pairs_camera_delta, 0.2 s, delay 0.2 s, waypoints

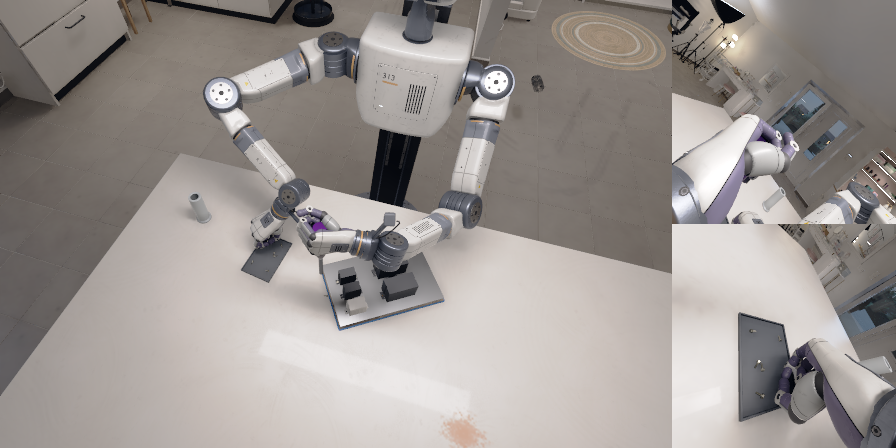R -212 62 1183, -7 48 87, -87 41 -29, 0, tips 18 40 106, 19 53 107, 7 45 63, -10 43 56, -22 42 51. L -82 -27 852, -68 -64 35, 70 -44 56, 0, tips 38 -65 101, 20 -36 72, 5 -35 72, -9 -30 70, -22 -31 70. Base. Camera 1784, 2 -56 -83

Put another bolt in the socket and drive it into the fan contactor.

R: position x=+0 y=-7 z=-8 rotation rx=-0.1 ry=-0.3 rz=+0.1 thumb thumb_x=+0 thumb_y=+3 thumb_z=-2 index index_x=+1 index_y=-4 index_z=-2 middle middle_x=+0 middle_y=+0 middle_z=+0 ring ring_x=+0 ring_y=+0 ring_z=+0 little little_x=+1 little_y=+0 little_z=+1 | L: position x=+0 y=-1 z=+0 rotation rx=-0.4 ry=+0.0 rz=-0.2 thumb thumb_x=-5 thumb_y=-4 thumb_z=-1 index index_x=+0 index_y=-7 index_z=-19 middle middle_x=-1 middle_y=-6 middle_z=-21 ring ring_x=-2 ring_y=-11 ring_z=-24 little little_x=+0 little_y=-10 little_z=-25 | base forward=+0 left=-1 turn_left=+0.0
